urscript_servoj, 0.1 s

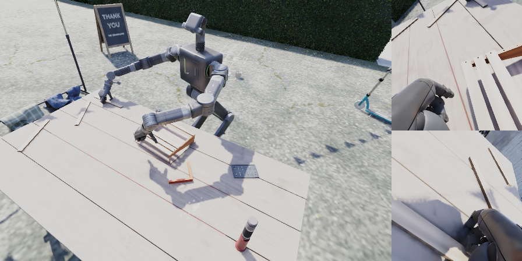R joints 45 55 -42 54 91 -49 -42, 551 -504 -5, 0 0 -100, 94 35 0, 23, tips 17 21 106, 17 74 107, 6 44 73, -10 40 65, -21 39 59. L joints 85 34 -87 54 115 -72 -47, 581 213 124, -24 4 -97, -41 90 14, 72, tips 15 12 123, 15 -105 124, 6 -43 74, -9 -40 66, -21 -39 59. Torso joints 275. Base. Camera 968 1031 948, -52 -56 -65, -76 65 5
servoj([0.7857, 0.9589, -0.7350, 0.9344, 1.5826, -0.8532, -0.7321]) # right
rq_move(193) # right
set_thumb([0.017, 0.021, 0.106]) # right
set_index([0.017, 0.074, 0.107]) # right
set_middle([0.006, 0.044, 0.073]) # right
set_ring([-0.010, 0.040, 0.065]) # right
set_little([-0.021, 0.039, 0.059]) # right
servoj([1.4857, 0.5948, -1.5247, 0.9385, 2.0054, -1.2583, -0.8230]) # left
rq_move(65) # left
set_thumb([0.015, 0.012, 0.123]) # left
set_index([0.015, -0.105, 0.124]) # left
set_middle([0.006, -0.043, 0.074]) # left
set_ring([-0.009, -0.040, 0.066]) # left
set_little([-0.021, -0.039, 0.059]) # left
set_torso([0.275])
set_base([0.000, 0.000, 0.0000])

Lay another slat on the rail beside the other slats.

servoj([0.7832, 0.9579, -0.7364, 0.9316, 1.5813, -0.8524, -0.7329]) # right
rq_move(215) # right
set_thumb([0.017, 0.026, 0.105]) # right
set_index([0.018, 0.068, 0.106]) # right
set_middle([0.006, 0.044, 0.070]) # right
set_ring([-0.010, 0.040, 0.062]) # right
set_little([-0.020, 0.039, 0.057]) # right
set_index([0.015, -0.106, 0.124]) # left
set_little([-0.021, -0.039, 0.060]) # left
set_base([0.000, 0.000, -0.0002])
